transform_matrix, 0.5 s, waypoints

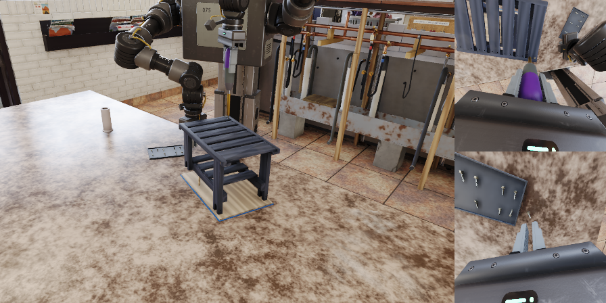R 348 -27 40, 0 -1 -100, -94 35 0, 10. L 418 141 376, 3 -3 -100, -71 -70 0, 32. Base. Camera 1478 517 624, -85 -30 -44, -35 94 3
right matrix: -0.348 -0.938 0.000 0.348 -0.938 0.348 -0.006 -0.027 0.006 -0.003 -1.000 0.040; gripper: 0.010
left matrix: 0.704 -0.709 0.030 0.418 -0.709 -0.705 -0.027 0.141 0.040 -0.002 -0.999 0.376; gripper: 0.032
base: 0.000 0.000 0.000

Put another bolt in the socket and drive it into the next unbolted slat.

left matrix: 0.704 -0.709 0.030 0.418 -0.709 -0.705 -0.027 0.141 0.040 -0.002 -0.999 0.371; gripper: 0.000
